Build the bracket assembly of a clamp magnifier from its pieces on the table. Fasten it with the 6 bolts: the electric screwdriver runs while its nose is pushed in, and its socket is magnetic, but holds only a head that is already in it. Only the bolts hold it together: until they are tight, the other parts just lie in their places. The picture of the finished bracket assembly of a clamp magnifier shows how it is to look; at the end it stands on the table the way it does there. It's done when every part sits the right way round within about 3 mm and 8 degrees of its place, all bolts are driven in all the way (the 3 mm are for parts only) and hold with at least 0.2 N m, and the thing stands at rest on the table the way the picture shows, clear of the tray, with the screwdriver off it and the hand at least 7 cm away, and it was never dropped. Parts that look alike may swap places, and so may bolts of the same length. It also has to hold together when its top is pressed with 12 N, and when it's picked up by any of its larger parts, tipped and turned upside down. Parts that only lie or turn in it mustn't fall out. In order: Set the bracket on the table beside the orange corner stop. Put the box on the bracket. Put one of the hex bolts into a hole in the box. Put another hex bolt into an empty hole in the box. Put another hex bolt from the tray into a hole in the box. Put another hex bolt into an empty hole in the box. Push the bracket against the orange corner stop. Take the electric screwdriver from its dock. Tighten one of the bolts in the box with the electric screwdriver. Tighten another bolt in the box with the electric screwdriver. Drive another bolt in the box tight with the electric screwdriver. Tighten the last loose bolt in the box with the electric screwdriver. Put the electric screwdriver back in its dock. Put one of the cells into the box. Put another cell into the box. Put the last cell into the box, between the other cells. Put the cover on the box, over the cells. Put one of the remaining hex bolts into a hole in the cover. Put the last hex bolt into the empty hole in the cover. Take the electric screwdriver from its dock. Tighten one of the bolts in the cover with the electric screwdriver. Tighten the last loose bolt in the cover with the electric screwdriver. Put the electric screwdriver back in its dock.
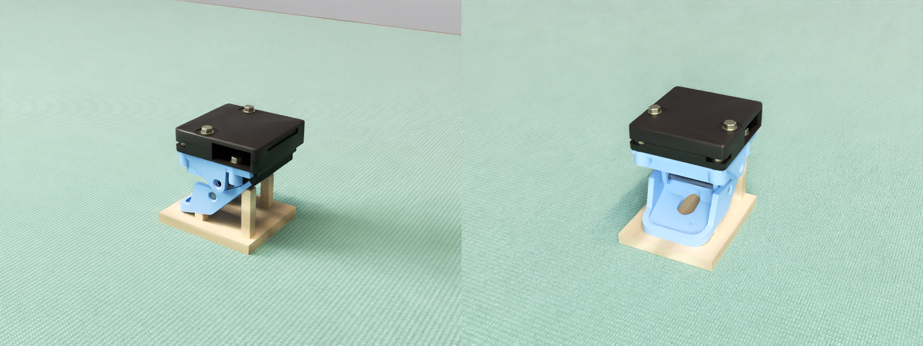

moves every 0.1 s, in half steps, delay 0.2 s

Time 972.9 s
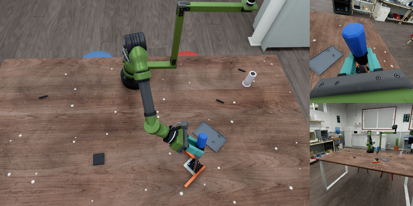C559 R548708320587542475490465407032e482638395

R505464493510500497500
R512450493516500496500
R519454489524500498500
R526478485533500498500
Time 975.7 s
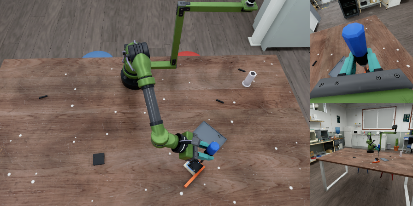C559 R555699314588547492491500400032e485644389

hold
hold
hold
hold
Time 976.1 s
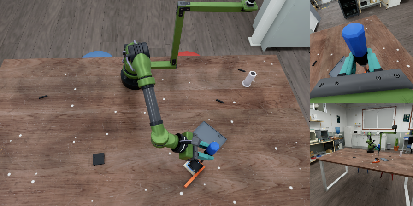C559 R555699314588547492491500400032e485644389

hold
hold
hold
hold
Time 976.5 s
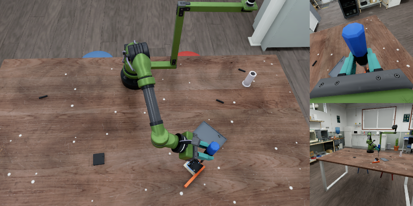C559 R555699314588547492491500400032e485644389

hold
hold
hold
hold
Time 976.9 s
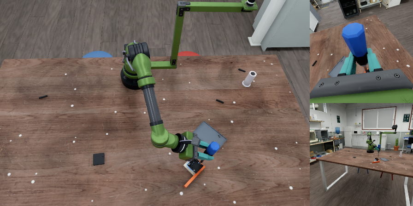C559 R555699314588547492491500400032e485644389

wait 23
R502500499
R505502497501500502500
R511506496504502507500
R518510492506502515500
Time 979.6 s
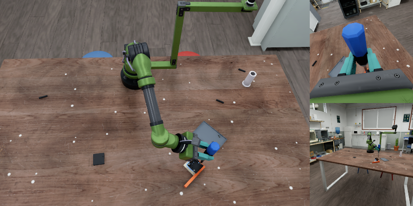C559 R555700314588547492491500400032e485644389

R526516490506500519500
R528520489507500521500
R525520491506500519500
R517516493505500513500
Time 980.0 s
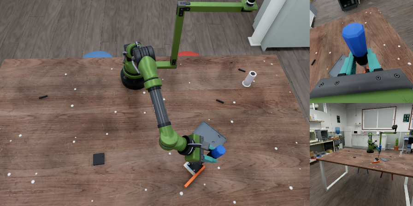C559 R560703312581558494490504401032e489647387

R507512496503500505500
R501510497501500502500
R499508498
R498506501
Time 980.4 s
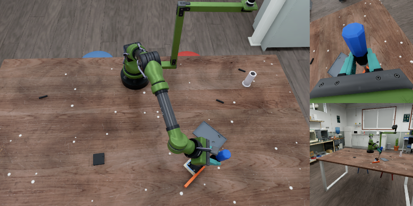C559 R563706311576565496490506401032e494651385

R498508501
R498510501
hold
hold
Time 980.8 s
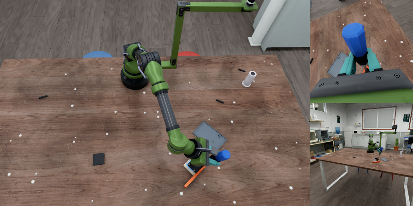C559 R563707311576565496490506401032e495651385

hold
hold
hold
R498502501499500498500
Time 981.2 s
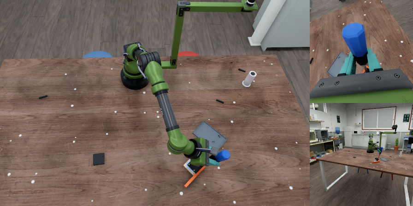C559 R562708311576565496490506401032e494651385

R496500500498500497500
R490498503496500493500
R484494504495500487500
R480494504493500483500
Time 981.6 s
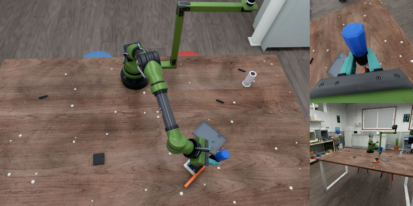C559 R562707311577564496490506401032e494651385

R478494505492500482500
R477494508492500482500
R479496507493500483500
R487496505495500487500
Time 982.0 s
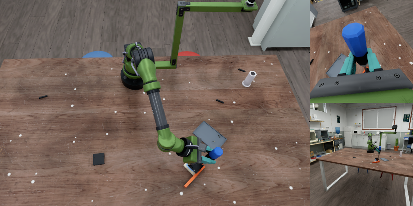C559 R558706313585553493490502401032e489648386

R492496502496500493500
hold
hold
hold
